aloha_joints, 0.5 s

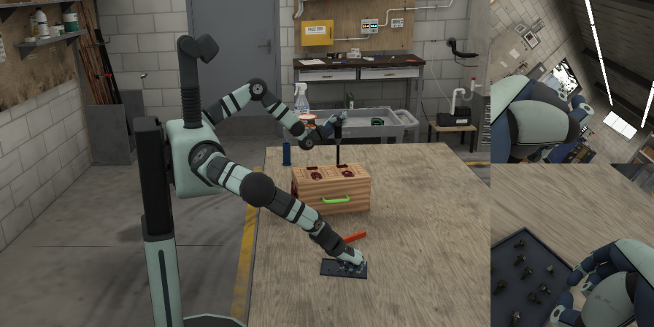R joints 130 77 12 109 13 18 -46, 464 -400 27, 11 28 -95, 93 -36 0, 2, tips 14 29 90, 15 51 91, 6 37 63, -8 34 55. L joints 122 3 14 88 7 80 80, 700 134 370, 76 -58 31, -51 -82 -27, 0, tips 32 -53 87, 17 -31 67, 5 -27 63, -7 -24 57. Torso joints 693. Base. Camera -135 -1635 892, 20 92 -34, 97 -23 -5
[2.136, 0.044, 0.246, 1.543, 0.128, 1.399, 1.401, 0.00, 0.032, -0.053, 0.087, 0.017, -0.031, 0.067, 0.005, -0.027, 0.063, -0.007, -0.024, 0.057, 2.275, 1.338, 0.209, 1.901, 0.219, 0.316, -0.796, 0.03, 0.014, 0.029, 0.090, 0.015, 0.051, 0.091, 0.006, 0.037, 0.063, -0.008, 0.034, 0.055, 0.693, 0.000, 0.000, 0.000]

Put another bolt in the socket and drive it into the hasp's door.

[2.118, 0.040, 0.238, 1.533, 0.123, 1.403, 1.405, 0.00, 0.028, -0.063, 0.080, 0.017, -0.037, 0.043, 0.005, -0.038, 0.043, -0.006, -0.036, 0.040, 2.272, 1.334, 0.211, 1.900, 0.219, 0.317, -0.793, 0.02, 0.014, 0.029, 0.090, 0.015, 0.051, 0.091, 0.006, 0.037, 0.063, -0.008, 0.034, 0.056, 0.693, 0.000, 0.000, 0.000]
